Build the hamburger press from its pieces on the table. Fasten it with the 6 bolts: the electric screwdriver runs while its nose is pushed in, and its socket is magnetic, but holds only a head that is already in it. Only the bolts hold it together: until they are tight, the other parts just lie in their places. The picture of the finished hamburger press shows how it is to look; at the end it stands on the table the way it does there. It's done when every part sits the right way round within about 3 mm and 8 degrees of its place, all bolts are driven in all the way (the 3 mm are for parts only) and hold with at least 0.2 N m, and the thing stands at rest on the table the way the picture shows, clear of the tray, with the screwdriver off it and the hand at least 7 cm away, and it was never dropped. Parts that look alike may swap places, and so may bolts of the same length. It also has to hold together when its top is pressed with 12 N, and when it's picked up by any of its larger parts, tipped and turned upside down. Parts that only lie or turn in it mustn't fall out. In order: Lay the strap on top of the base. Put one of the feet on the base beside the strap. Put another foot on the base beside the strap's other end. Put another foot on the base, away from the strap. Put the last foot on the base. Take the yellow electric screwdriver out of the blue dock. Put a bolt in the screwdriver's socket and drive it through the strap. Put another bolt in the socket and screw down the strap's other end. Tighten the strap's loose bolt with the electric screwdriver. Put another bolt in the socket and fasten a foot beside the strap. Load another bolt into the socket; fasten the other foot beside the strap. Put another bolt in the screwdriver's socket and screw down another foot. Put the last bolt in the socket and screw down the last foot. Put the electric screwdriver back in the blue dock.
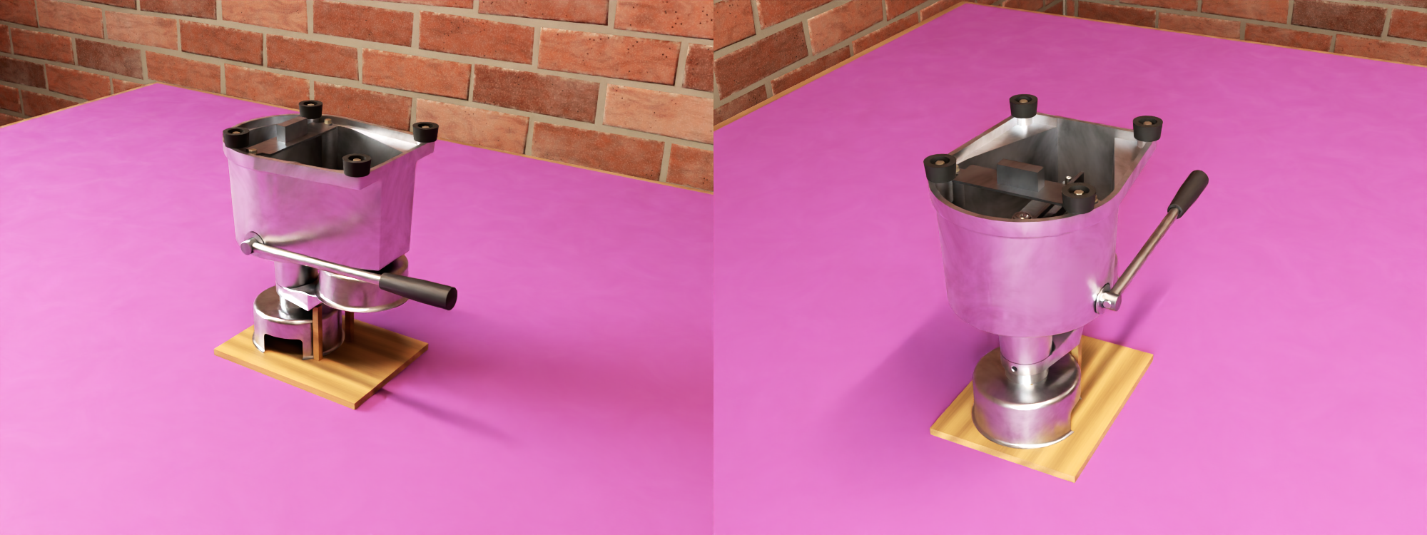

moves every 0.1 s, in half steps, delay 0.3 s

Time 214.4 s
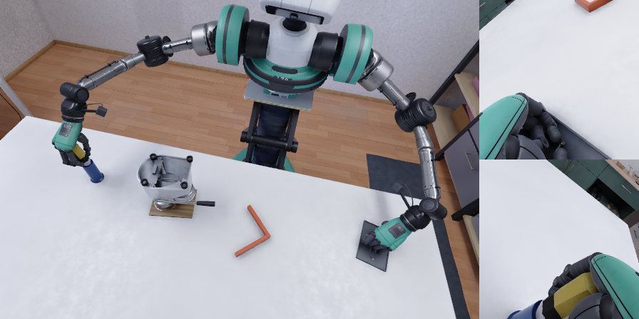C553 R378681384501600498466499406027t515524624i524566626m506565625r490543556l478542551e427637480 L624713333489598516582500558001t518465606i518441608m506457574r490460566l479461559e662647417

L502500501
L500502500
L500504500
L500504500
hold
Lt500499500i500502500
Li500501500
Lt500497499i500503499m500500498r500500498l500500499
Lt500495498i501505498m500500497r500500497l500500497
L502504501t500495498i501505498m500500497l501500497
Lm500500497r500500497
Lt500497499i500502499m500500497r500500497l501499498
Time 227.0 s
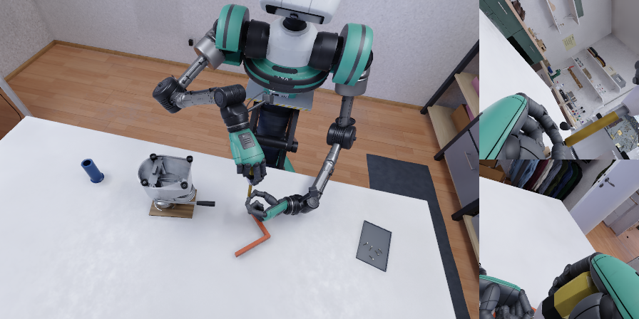C553 R518649351505599487543486411026t515524624i524565625m506565625r490543556l478542551e450646429 L517681352413481545546503589000t517459606i519447607m507455563r489457556l478458551e612684424

hold
R500494500
R500492500
hold
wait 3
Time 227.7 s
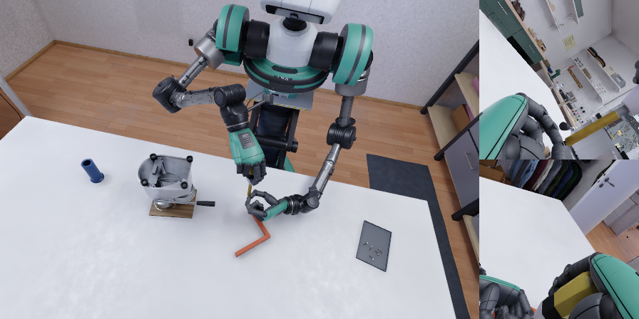C553 R518648351505599487543486411026t515523624i524565625m506565625r490543556l478542551e450646429 L516681352413481546546503589000t517459606i519447607m507455563r489457556l478458551e612684424

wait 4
R499494502
R501488503 Lt501495497
R502480501
R503474499
R501474498501500503500
R498478499
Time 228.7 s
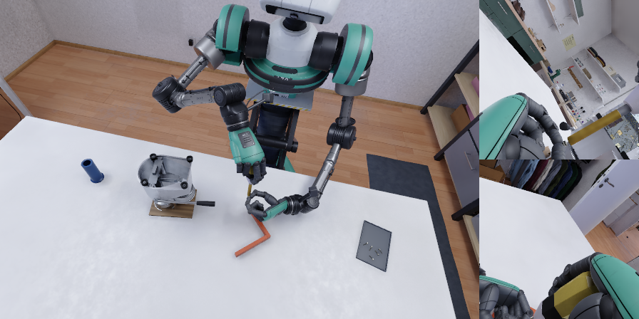C553 R518648351505599487543486411026t515523624i524565625m506565625r490543556l478542551e451646428 L516681352413481545546503589000t517459606i519447607m507455563r489457556l478458551e612684424

hold
R499494502
hold
hold
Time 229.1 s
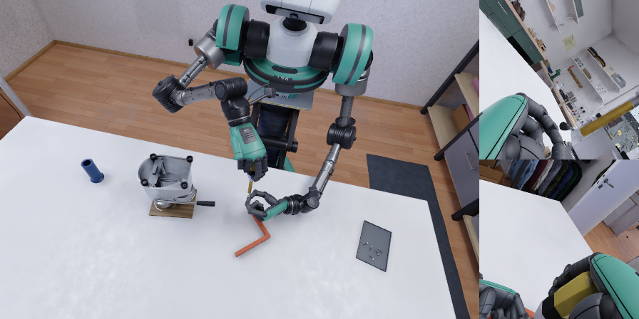C553 R518643351504599487543487411026t515523624i524565625m506565625r490543556l478542551e452643426 L516681352413481545546503589000t517459606i519447607m507455563r489457556l478458551e612684424

hold
hold
Ri497484494
hold
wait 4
